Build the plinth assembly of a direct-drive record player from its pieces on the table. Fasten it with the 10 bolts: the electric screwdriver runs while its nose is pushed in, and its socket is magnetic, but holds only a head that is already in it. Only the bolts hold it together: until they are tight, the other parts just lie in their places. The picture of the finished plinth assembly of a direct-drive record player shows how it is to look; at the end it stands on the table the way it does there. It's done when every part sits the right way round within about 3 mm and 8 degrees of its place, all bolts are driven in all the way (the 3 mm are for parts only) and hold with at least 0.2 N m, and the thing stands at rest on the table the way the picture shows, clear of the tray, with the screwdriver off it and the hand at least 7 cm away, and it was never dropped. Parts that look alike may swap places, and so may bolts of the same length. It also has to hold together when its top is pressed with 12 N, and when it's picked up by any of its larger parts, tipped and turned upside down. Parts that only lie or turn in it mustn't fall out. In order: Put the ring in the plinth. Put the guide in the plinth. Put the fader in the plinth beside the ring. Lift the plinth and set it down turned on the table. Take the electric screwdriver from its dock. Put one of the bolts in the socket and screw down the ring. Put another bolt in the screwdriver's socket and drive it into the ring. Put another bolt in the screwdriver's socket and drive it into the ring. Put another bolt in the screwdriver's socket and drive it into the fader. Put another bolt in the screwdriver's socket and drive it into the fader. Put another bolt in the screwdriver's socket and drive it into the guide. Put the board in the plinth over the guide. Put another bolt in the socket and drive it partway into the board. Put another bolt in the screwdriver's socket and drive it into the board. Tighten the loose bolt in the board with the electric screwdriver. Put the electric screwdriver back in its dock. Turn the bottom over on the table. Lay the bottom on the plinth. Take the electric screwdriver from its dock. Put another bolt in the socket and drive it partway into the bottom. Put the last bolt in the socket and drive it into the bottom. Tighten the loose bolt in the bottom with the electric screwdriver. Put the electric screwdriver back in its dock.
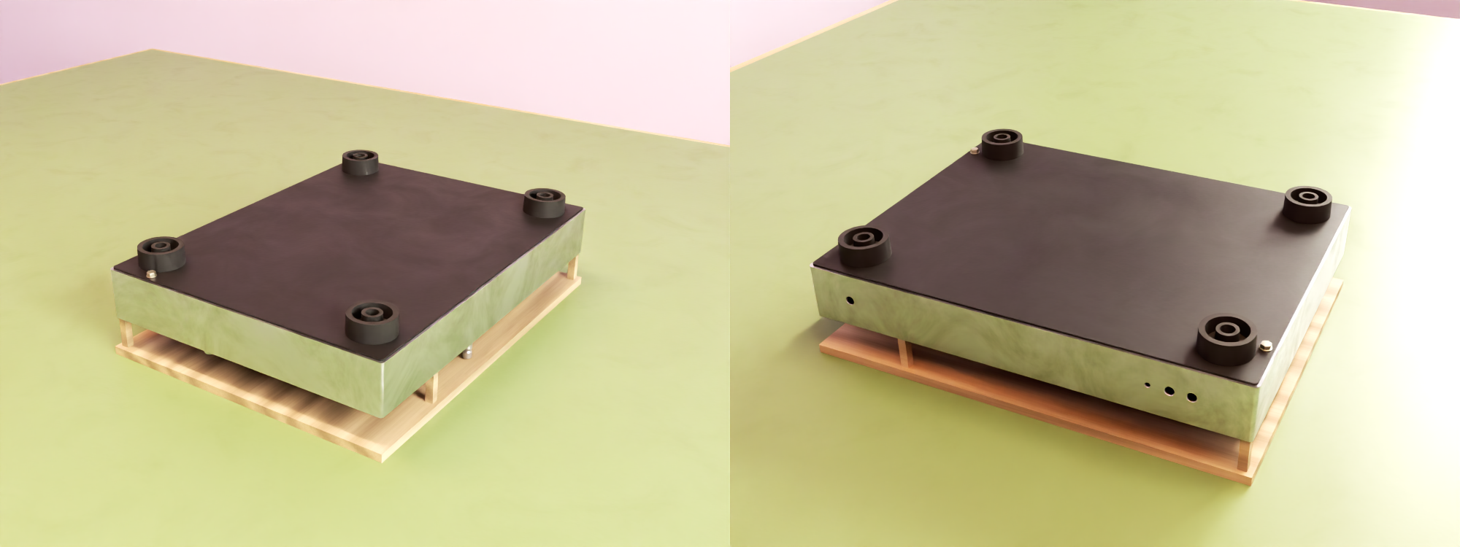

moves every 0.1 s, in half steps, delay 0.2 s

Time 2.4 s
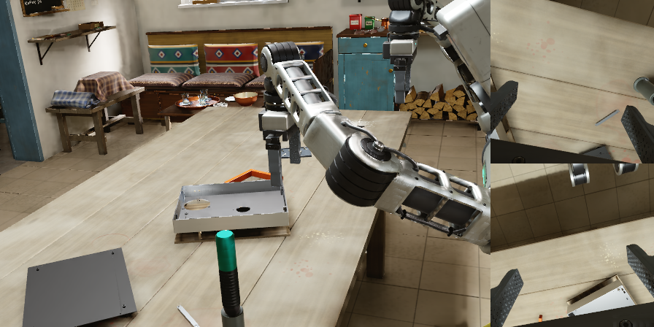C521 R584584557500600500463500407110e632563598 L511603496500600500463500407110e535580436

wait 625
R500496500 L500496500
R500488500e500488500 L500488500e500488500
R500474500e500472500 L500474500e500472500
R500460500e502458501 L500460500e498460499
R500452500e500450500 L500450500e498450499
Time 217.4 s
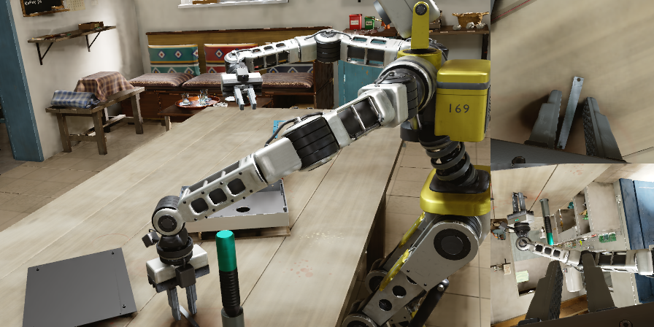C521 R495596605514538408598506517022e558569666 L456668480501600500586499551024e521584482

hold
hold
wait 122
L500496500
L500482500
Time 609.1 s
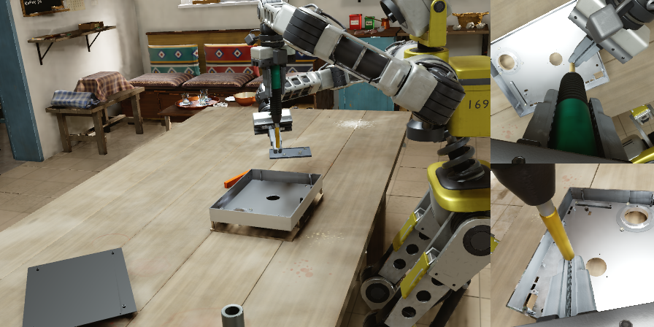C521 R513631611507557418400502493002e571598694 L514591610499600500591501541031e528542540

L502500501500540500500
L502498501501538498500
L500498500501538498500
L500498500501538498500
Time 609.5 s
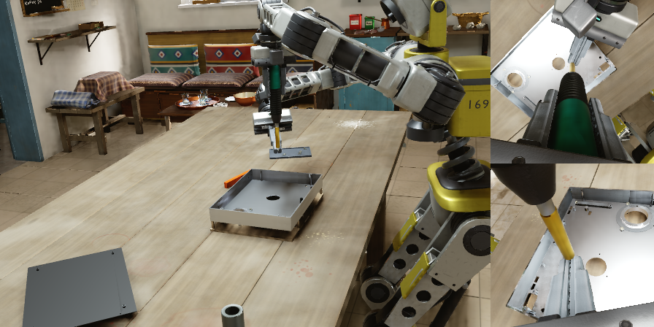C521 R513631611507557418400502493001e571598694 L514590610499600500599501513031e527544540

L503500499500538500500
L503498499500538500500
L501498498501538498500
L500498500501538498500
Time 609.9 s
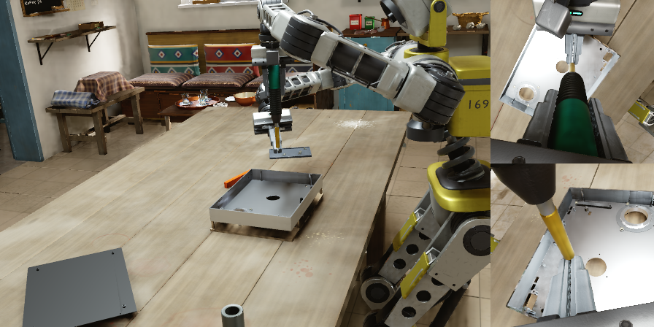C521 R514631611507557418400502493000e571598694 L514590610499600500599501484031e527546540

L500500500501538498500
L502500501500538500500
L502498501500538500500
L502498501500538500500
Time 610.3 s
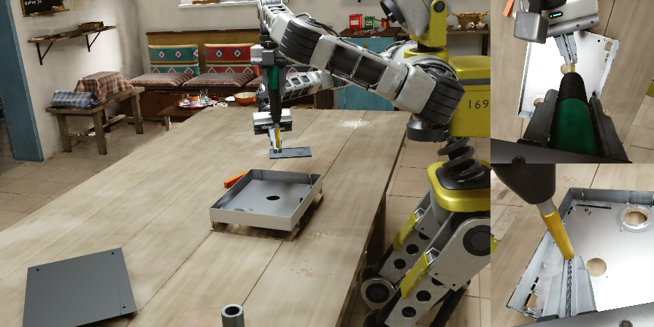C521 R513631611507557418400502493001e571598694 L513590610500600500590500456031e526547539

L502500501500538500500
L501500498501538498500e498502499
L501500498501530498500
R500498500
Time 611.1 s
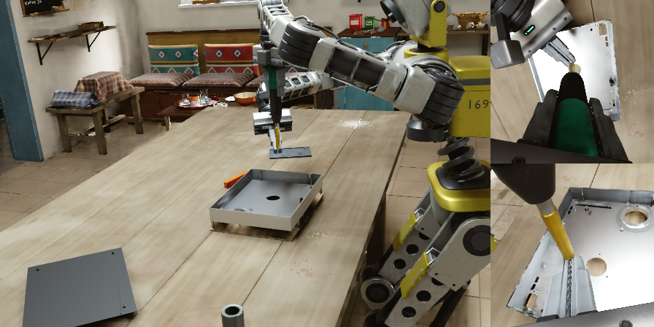C521 R514631611507557418400502493001e571598694 L513590610500600500566500425031e525548540

hold
hold
hold
hold
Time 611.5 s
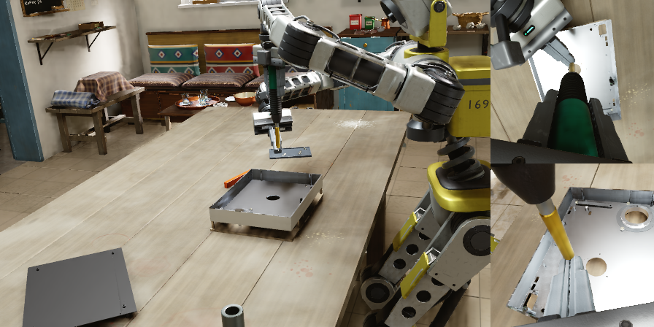C521 R514631611507557418400502493000e571598694 L513590610500600500566500425031e525548540

hold
hold
hold
hold
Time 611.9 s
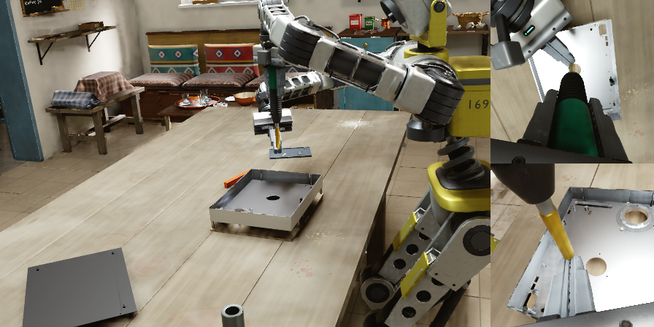C521 R514631611507557418400502493000e571598694 L513590610499600500566500425031e525548540

hold
hold
hold
hold
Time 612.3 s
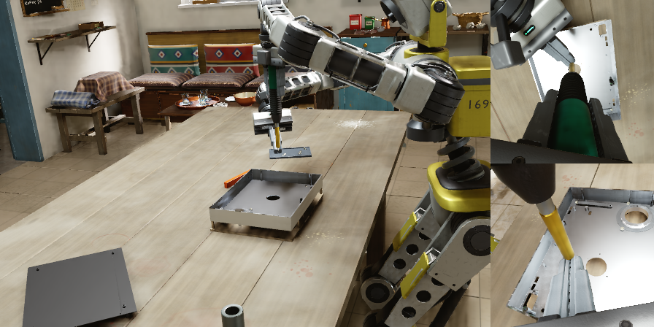C521 R513631611507557418400502493000e571598694 L514590610499600500566500425031e525548540

hold
hold
L501500498501500498500
hold
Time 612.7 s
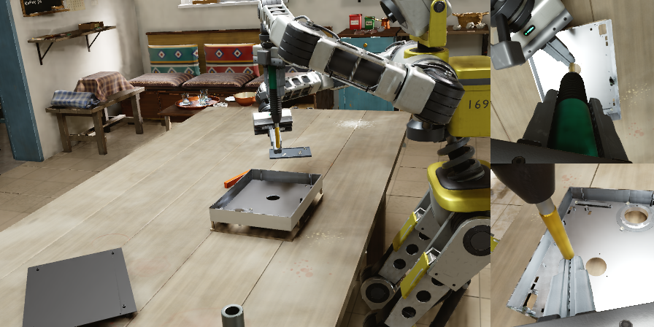C521 R514631611507557418400502493000e571598694 L514590610499600500566500425031e525548540

hold
L502502501
hold
hold
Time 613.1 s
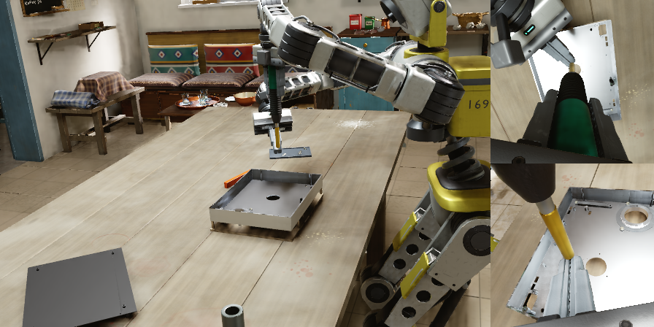C521 R513631611507557418400502493000e571598694 L513590609500600500566501425031e525548539

hold
hold
hold
hold
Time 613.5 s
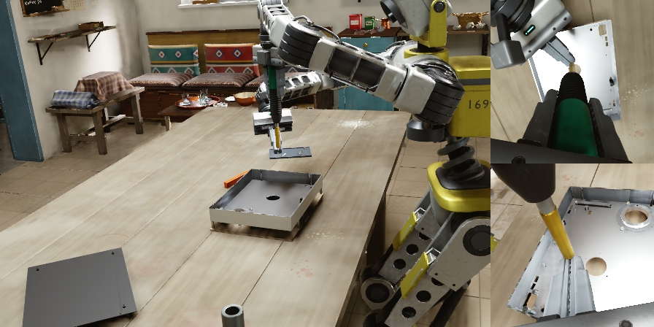C521 R513631611507557418400502493000e571598694 L513590610499600500566501425031e525548539

hold
hold
hold
hold
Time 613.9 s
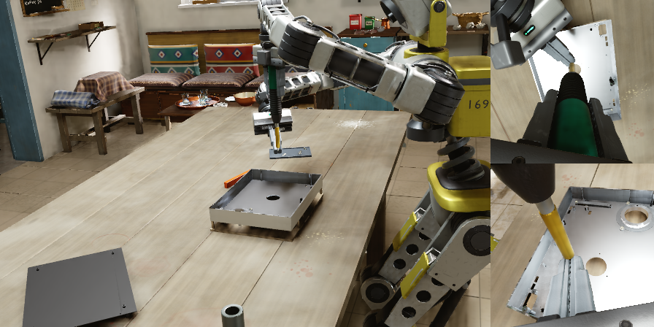C521 R514631611507557418400502493000e571598694 L513590610500600500566500425031e525548540

hold
hold
hold
hold
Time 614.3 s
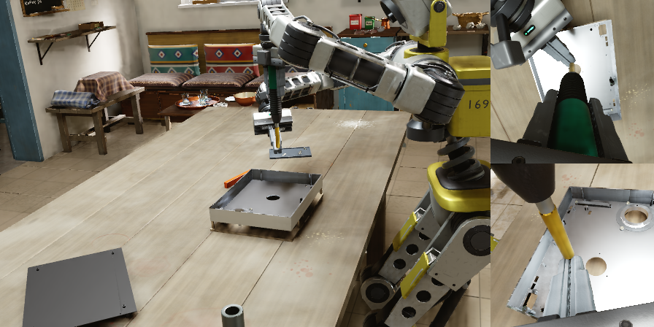C521 R514631611507557418400502493001e571598694 L513590610500600500566500425031e525548540

hold
hold
hold
hold
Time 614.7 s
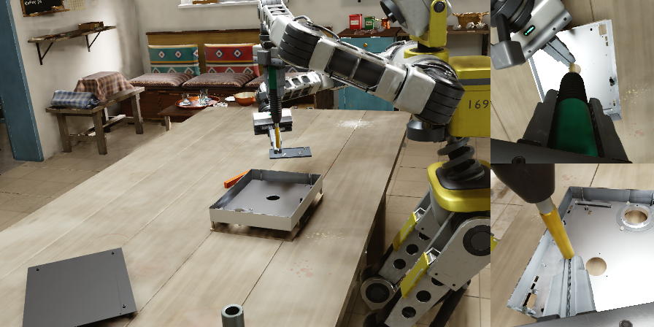C521 R513631611507557418400502493001e571598694 L514590610499600500566501425031e525548540

hold
hold
hold
hold
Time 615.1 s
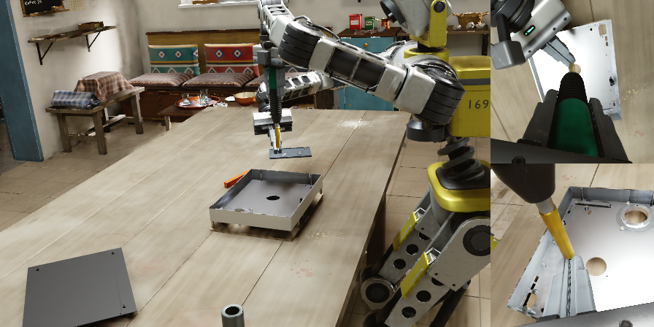C521 R514631611507557418400502493001e571598694 L513590610500600500566500425031e525548540

hold
hold
hold
hold
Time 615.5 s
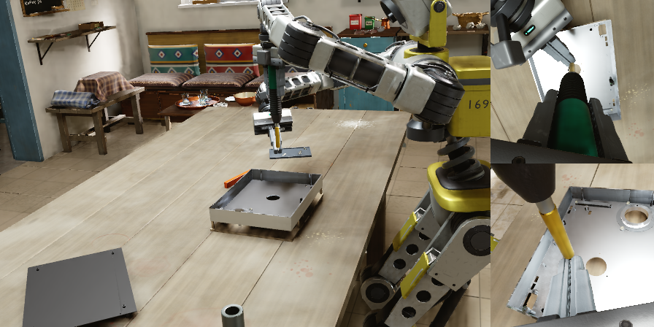C521 R514631611507557418400502493001e571598694 L513590610500600500566500425031e525548540

hold
hold
hold
hold
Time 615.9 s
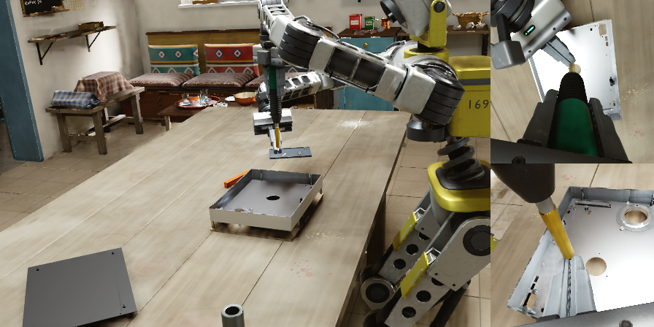C521 R514631611507557418400502493001e571598694 L513590610500600500566500425031e525548540

hold
hold
hold
hold
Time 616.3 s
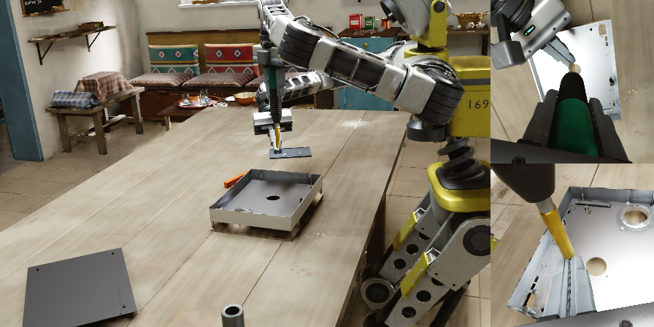C521 R513631611507557418400502493001e571598694 L513590610499600500566500425031e525548540

hold
hold
hold
hold
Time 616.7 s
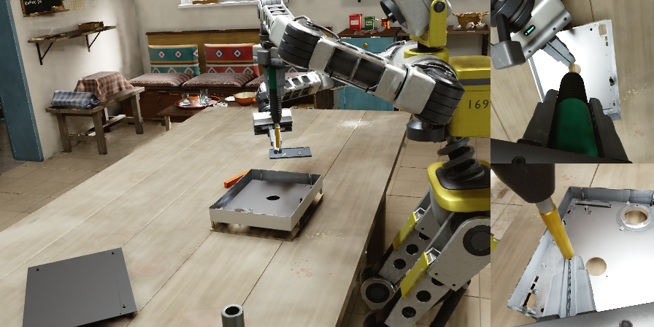C521 R513631611507557418400502493001e571598694 L513590610500600500566500425031e525548540

hold
hold
hold
hold
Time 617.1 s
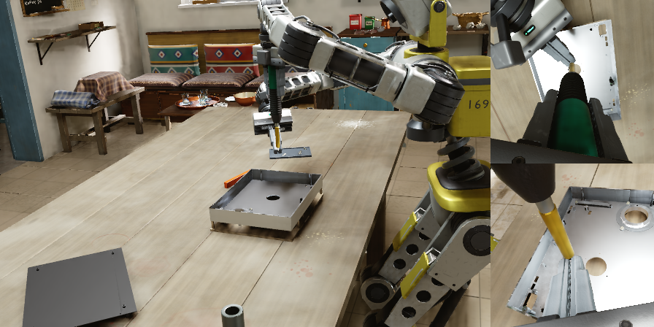C521 R514631611507557418400502493001e571598694 L513590610500600500566500425031e525548540

hold
hold
hold
hold
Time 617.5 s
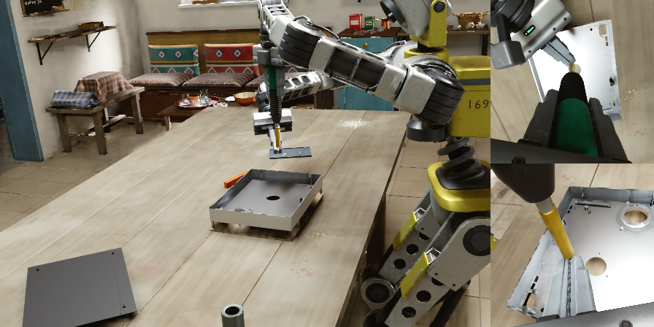C521 R513631611507557418400502493001e571598694 L513590610499600500566501425031e525548539

hold
hold
hold
hold
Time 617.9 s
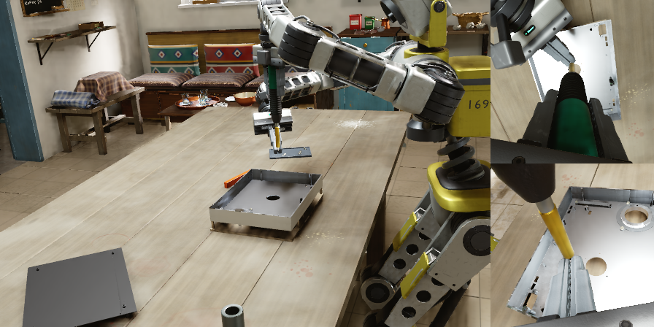C521 R514631611507557418400502493001e571598694 L513590610500600500566500425031e525548540

hold
hold
L502502501
hold
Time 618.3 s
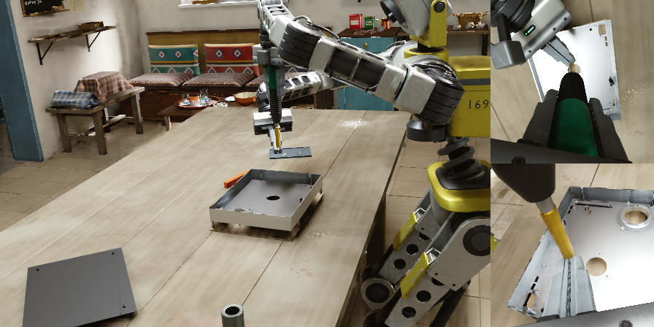C521 R513631611507557418400502493001e571598694 L513590610500600500566500425031e525548540

hold
hold
hold
hold
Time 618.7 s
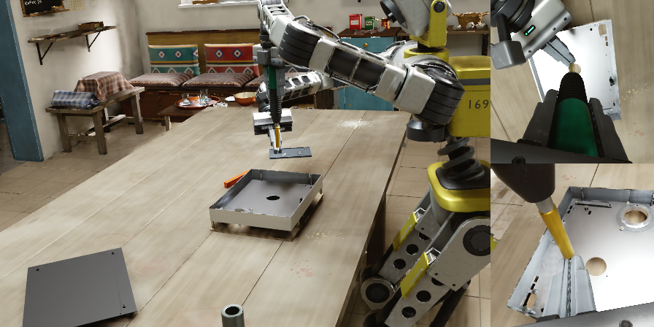C521 R513631611507557418400502493001e571598694 L514590610499600500566501425031e525548540

hold
hold
hold
hold
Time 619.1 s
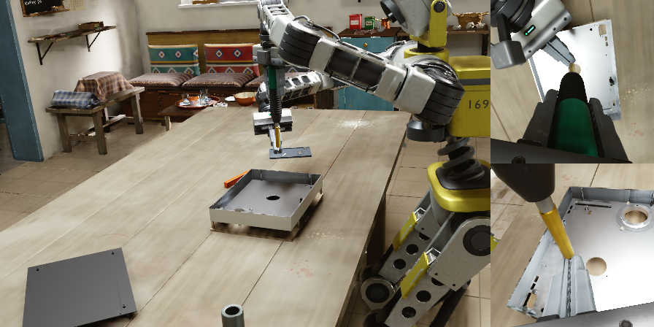C521 R514631611507557418400502493001e571598694 L513590610500600500566500425030e525548540

hold
hold
hold
hold
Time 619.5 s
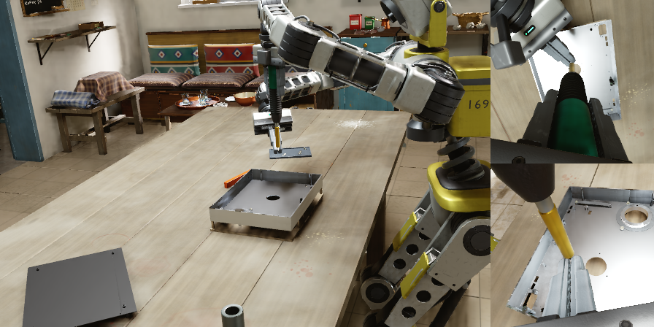C521 R514631611507557418400502493001e571598694 L513590610500600500566500425031e525548540

hold
hold
hold
hold
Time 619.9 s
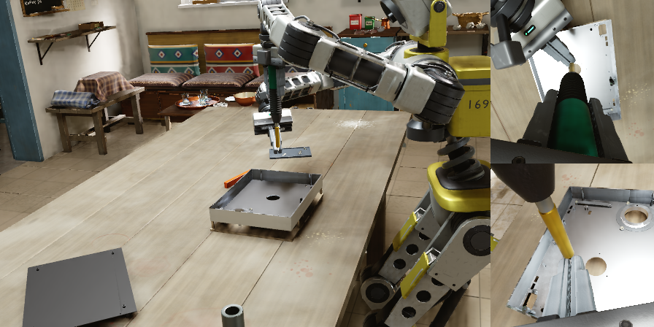C521 R514631611507557418400502493001e571598694 L513590610500600500566500425031e525548540

hold
hold
hold
hold
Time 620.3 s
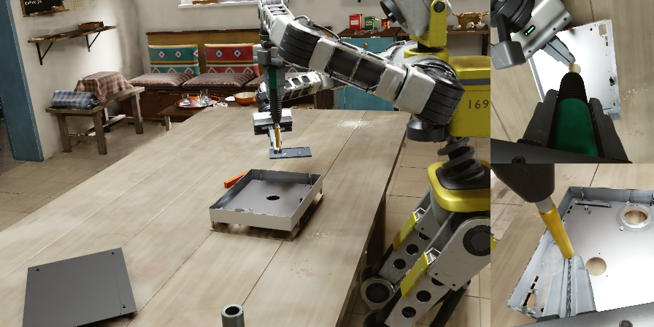C521 R514631611507557418400502493001e571598694 L513590610499600500566500425031e525548540

hold
hold
hold
hold
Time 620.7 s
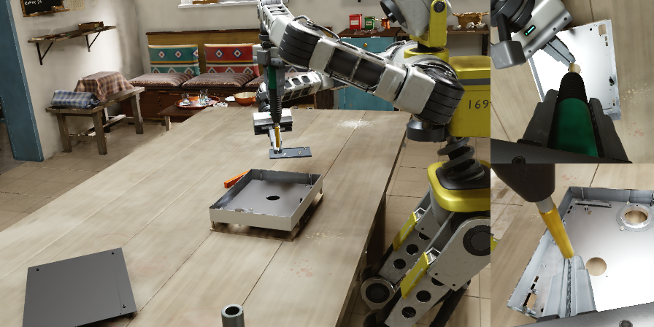C521 R514631611507557418400502493001e571598694 L513590610500600500566500425031e525548540

hold
hold
hold
hold
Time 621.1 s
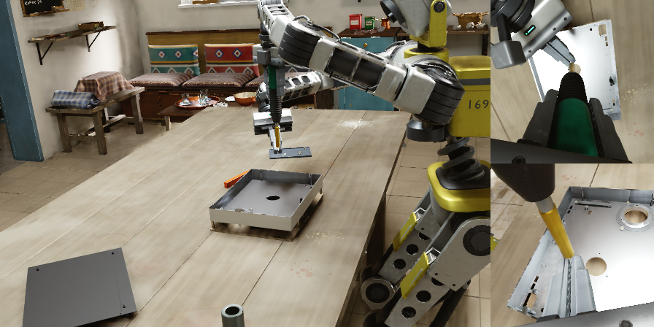C521 R513631611507557418400502493001e571598694 L513590610499600500566500425031e525548540

hold
hold
hold
R500498500497500501514
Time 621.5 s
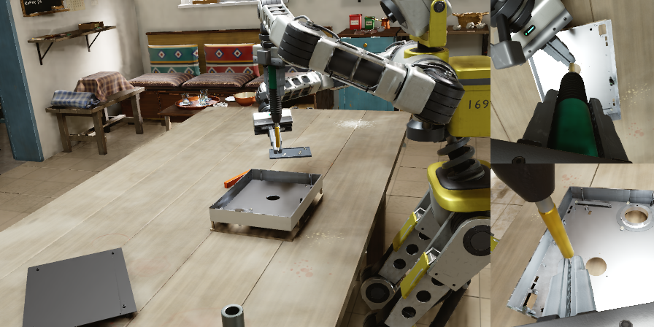C521 R513631611507557418400502493001e571598694 L513590610499600500566500425031e525548540

R500498500497500501508
hold
hold
hold
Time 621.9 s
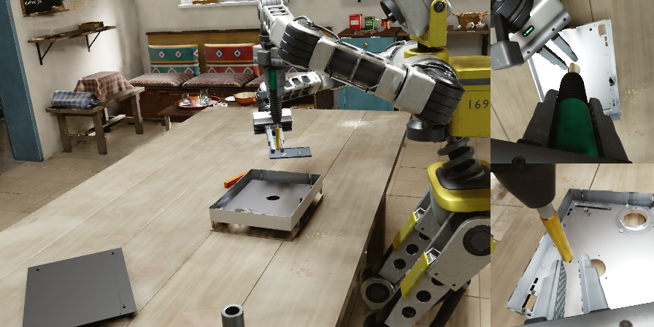C521 R513631611507556418400501493013e571598694 L514591610500600500566500425031e525548540

hold
R499502506 L501492498
R498502523 L496484494
R503508544506500501500e514486513 L490486480
R513518564515498501500 L481506456
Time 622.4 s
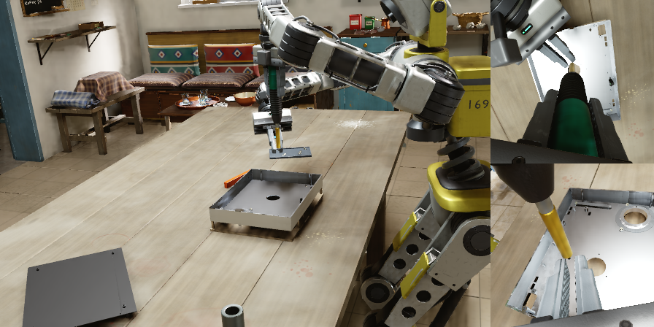C521 R513631613507556418400501493008e572598694 L513590609500600500566500425031e525548539

R522526579523498502500 L474526434
R525530587527498504500 L470532424
R525530592529498505505 L471532422
R524532594531498504500 L468534423
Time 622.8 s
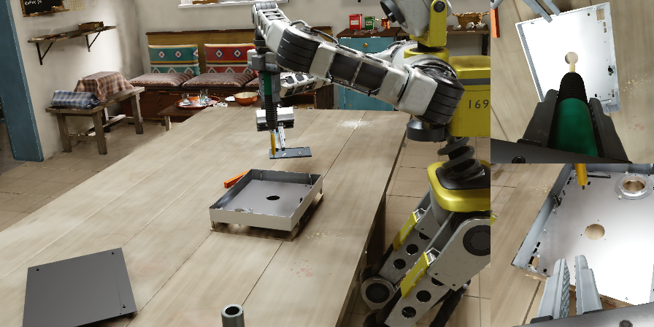C521 R517636629506568427400500492008e579594699 L508594596500600501566500425031e523551527

R524532594531498504500 L466536424
R523534595530498503500 L467534422
R524532598530498503500 L467532420e508518433
R526530599530498503500 L469534421
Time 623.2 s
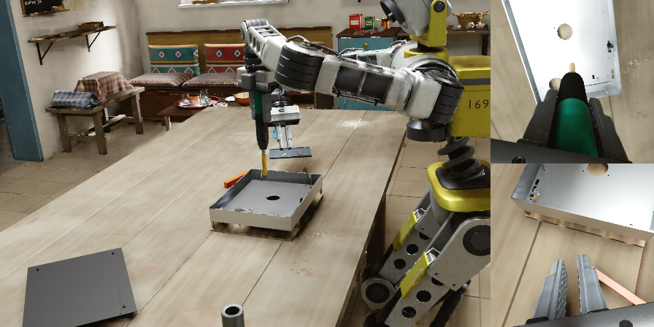C521 R522643650505583444400499491013e588590704 L501602580500600500566500425031e522557511

R525528596531500504500 L472538429
R527530595532500502500 L480546446
R527530595530498503500 L487546467
R525528596530498503500 L494538486
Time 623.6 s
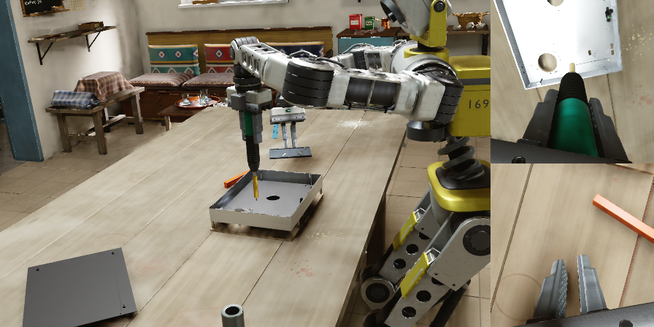C521 R528650671503594465401499490013e596587706 L495611565500600501566500425031e524562499

R525526596530498503504 L497528496
R527526597530498503500 L500520500
R527526591530498503500 L500512500
R523524577525498503500 L500504500
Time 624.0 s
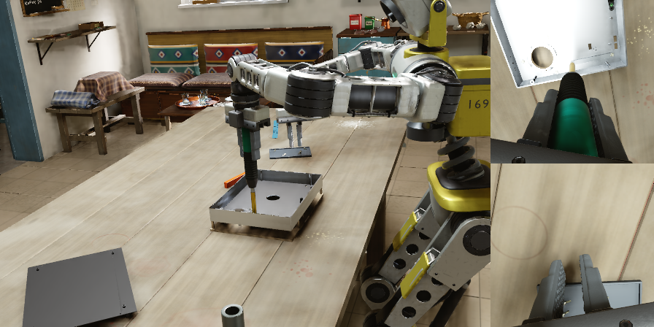C521 R534656692501599486401499488017e603586708 L494618563500600500566500425031e524565497

R513522555519498502500
R506522529
R501516507
R500508500
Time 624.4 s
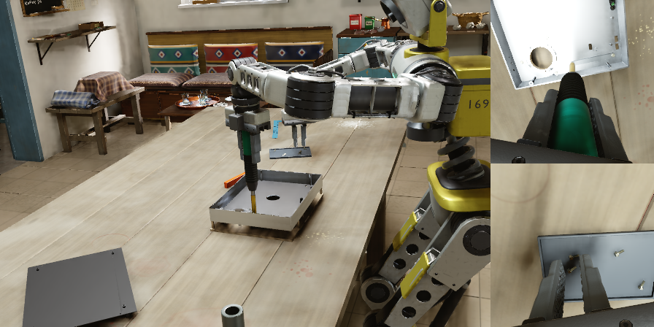C521 R537661705500600500401500487017e606585708 L494619563500600500566500425031e524566497

hold
hold
hold
hold
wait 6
